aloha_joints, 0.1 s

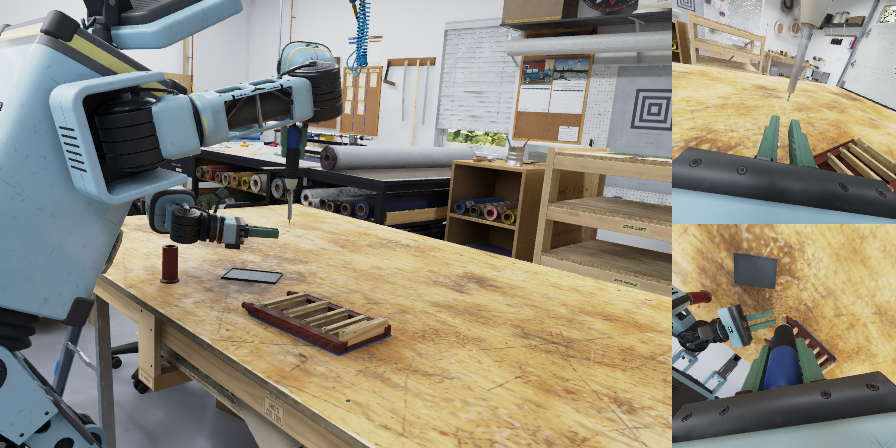R joints 130 14 -84 76 -78 103 4, 533 -48 350, 0 0 -100, 87 -49 0, 32. L joints 88 26 -106 116 -35 -67 -78, 500 -28 153, 87 -49 -7, -49 -87 2, 14. Torso joints 424. Base. Camera -310 -1119 447, 67 72 -19, 74 -67 6
[1.533, 0.454, -1.845, 2.025, -0.611, -1.174, -1.354, 0.12, 2.263, 0.246, -1.466, 1.332, -1.363, 1.789, 0.067, 0.29, 0.424, 0.000, 0.000, 0.000]

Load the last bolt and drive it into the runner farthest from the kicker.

[1.531, 0.458, -1.846, 2.035, -0.615, -1.179, -1.357, 0.12, 2.264, 0.248, -1.466, 1.336, -1.362, 1.790, 0.069, 0.00, 0.424, 0.000, 0.000, 0.000]
